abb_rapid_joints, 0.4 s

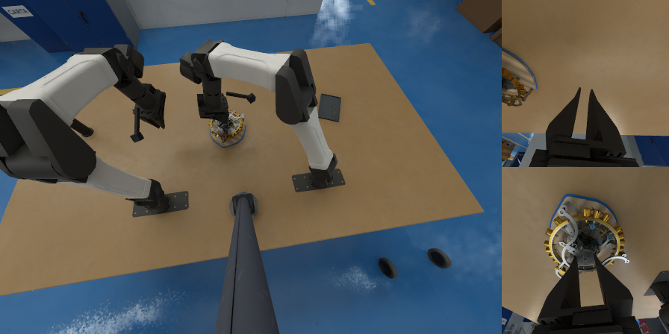R joints 51 37 62 74 83 -44, 342 26 85, -1 17 -99, -100 -8 0, 30. L joints 8 -3 109 62 88 -8, 322 264 111, 20 -6 -98, 28 96 -1, 17. Camera -103 -9 621, 38 -6 -92, -15 -99 0
T_ROB_R: MoveAbsJ [50.6,37.5,61.9,73.6,83.4,-43.7], vmax, fine, tool0;
T_ROB_R: g_MoveTo 29.6;
T_ROB_L: MoveAbsJ [7.9,-3.3,109.3,62.2,87.9,-8.3], vmax, fine, tool0;
T_ROB_L: g_MoveTo 16.8;

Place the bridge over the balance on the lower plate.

T_ROB_R: MoveAbsJ [50.6,37.5,63.7,71.8,83.4,-43.7], vmax, fine, tool0;
T_ROB_R: g_MoveTo 19.6;
T_ROB_L: g_MoveTo 16.7;
